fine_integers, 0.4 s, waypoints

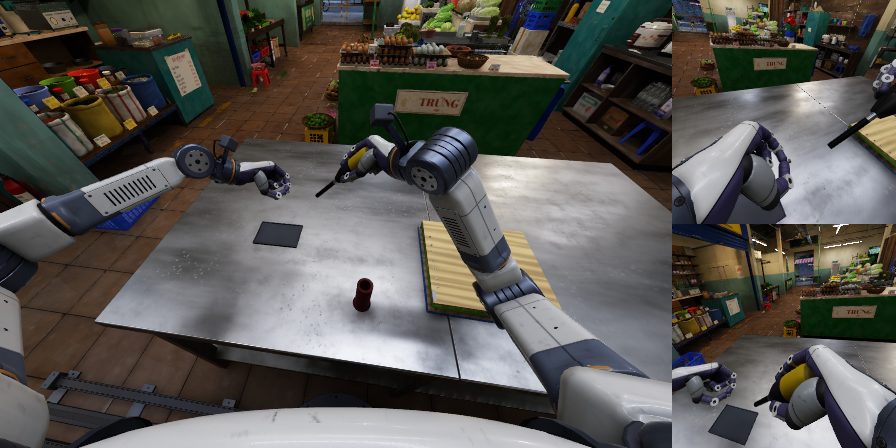R 551 -24 303, 22 67 -71, 97 -18 14, 27, tips 15 24 124, 24 65 125, 5 67 125, -10 43 56, -22 42 51. L 593 132 198, -21 -63 -75, -95 30 1, 0, tips 18 -41 106, 19 -53 107, 7 -44 64, -10 -42 58, -22 -41 53. Base. Head 0 48. Camera 129 0 593, 67 0 -74, 0 -100 0
55062,-2438,30344,-19492,-17216,-9228,2689,1485,2373,12421,2404,6452,12548,525,6674,12519,-1014,4348,5582,-2166,4163,5100,59253,13202,19768,14741,-20114,5565,0,1817,-4080,10601,1894,-5349,10743,670,-4423,6441,-1013,-4212,5763,-2153,-4076,5254,0,0,0,6,8367

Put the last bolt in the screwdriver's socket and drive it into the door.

55534,2413,29551,-19408,-16306,-9965,1171,1761,5274,11420,2216,5301,12224,533,5292,11935,-1024,4356,5558,-2090,4079,5185,58996,12167,17925,13028,-18606,6771,0,1795,-4345,10438,1996,-5072,10610,669,-4428,6439,-1021,-4230,5730,-2124,-4076,5256,-3,23,1,0,8371
